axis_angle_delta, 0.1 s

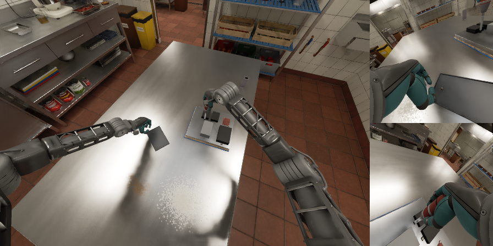R 682 -128 924, -2 1 -100, 98 20 -2, 27, tips 15 23 124, 24 64 125, 7 66 126, -10 43 56. L 603 227 790, -5 -24 -97, -96 27 -2, 2, tips 17 -35 106, 18 -60 108, 6 -44 74, -10 -40 66. Base. Head 0 58. Camera 228 0 1479, 52 0 -85, 0 -100 0

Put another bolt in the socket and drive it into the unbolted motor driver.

right position: 0.1 0.0 0.1; rotation: 0.97 0.23 0.10 0.1; gripper: 1.2; thumb: 0.2 3.0 -1.0; index: -0.2 -1.4 -0.5; middle: -0.1 -1.6 -0.6; ring: 0.0 -0.1 0.0
left position: 0.0 0.0 0.0; thumb: 0.0 0.0 0.0; index: 0.0 0.0 0.0; middle: 0.0 0.0 -0.1
